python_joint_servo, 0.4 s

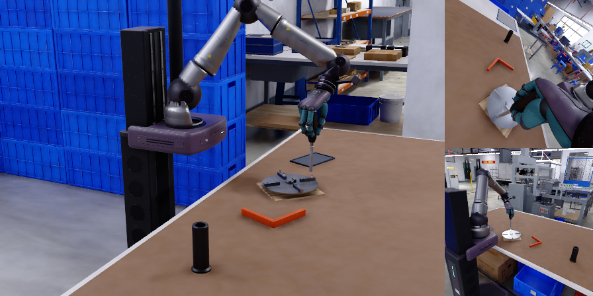R joints -36 38 -22 85 -17 86 138, 497 64 187, 0 -7 -100, -44 -89 6, 19, tips 15 31 123, 23 62 124, 7 67 124, -10 43 56, -22 42 50. Torso joints 635. Base. Camera 1046 -1686 682, -43 86 -29, 90 44 -1
arm.servo_j([-0.633, 0.669, -0.381, 1.486, -0.293, 1.503, 2.403])
arm.gripper.move(0.019)
arm.move_thumb(0.015, 0.031, 0.123)
arm.move_index(0.023, 0.062, 0.124)
arm.move_middle(0.007, 0.067, 0.124)
arm.move_ring(-0.010, 0.043, 0.056)
arm.move_little(-0.022, 0.042, 0.050)
torso.move(0.635)
base.move(0.000, 0.000, 0.000)

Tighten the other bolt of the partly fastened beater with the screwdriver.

arm.servo_j([-0.627, 0.695, -0.378, 1.474, -0.287, 1.491, 2.405])
arm.gripper.move(0.004)
arm.move_thumb(0.017, 0.058, 0.112)
arm.move_index(0.022, 0.054, 0.122)
arm.move_middle(0.006, 0.050, 0.117)
arm.move_ring(-0.010, 0.042, 0.056)
arm.move_little(-0.021, 0.042, 0.050)
